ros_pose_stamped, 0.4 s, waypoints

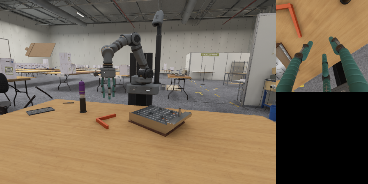R 447 -135 876, -2 1 -100, -3 -100 -1, 62. Base. Camera 1295 235 1086, -96 -18 -19, -19 98 2
pose: {position: {x: 0.4473, y: -0.1346, z: 0.8761}, orientation: {x: -1.000, y: 0.013, z: 0.012, w: 0.003}}
gripper: {position: 0.0620}
base: {forward: 0.0000, left: 0.0000, turn_left: 0.000}

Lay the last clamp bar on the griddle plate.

pose: {position: {x: 0.4052, y: -0.2823, z: 0.8869}, orientation: {x: -0.978, y: 0.210, z: 0.007, w: 0.002}}
